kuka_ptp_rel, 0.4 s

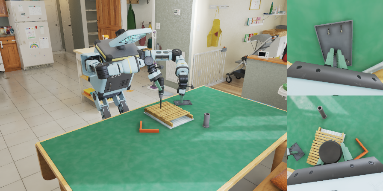R joints 123 16 -82 83 -107 77 -137, 633 -3 266, 46 23 -86, 43 -90 -1, 36. L joints 124 58 -122 97 -90 63 73, 498 371 17, 0 0 -100, 57 -82 0, 11. Torso joints 390. Base. Camera 1716 -1017 804, -73 57 -37, 62 78 0

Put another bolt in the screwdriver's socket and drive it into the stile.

R: GRIP(26.4)
L: PTP_REL {A1 0.96, A2 0.57, A3 0.43, A4 0.81, A5 0.27, A6 1.21, A7 0.06}
